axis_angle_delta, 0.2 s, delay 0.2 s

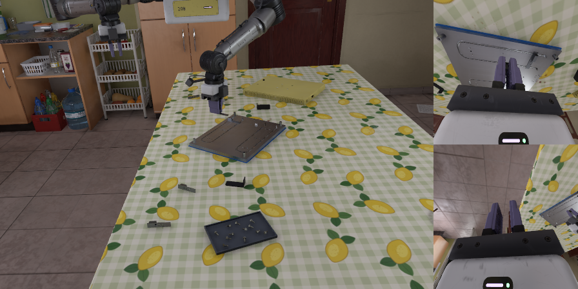R 480 -272 280, 0 0 -100, -32 95 0, 18. L 613 104 88, 1 -1 -100, -85 53 -1, 7. Base. Camera 1802 193 571, -88 -7 -47, -5 100 -6

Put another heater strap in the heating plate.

right position: 0.0 0.0 0.0
left position: 0.4 -0.2 -3.8; gripper: 0.0
base: 0.0 0.0 0.0
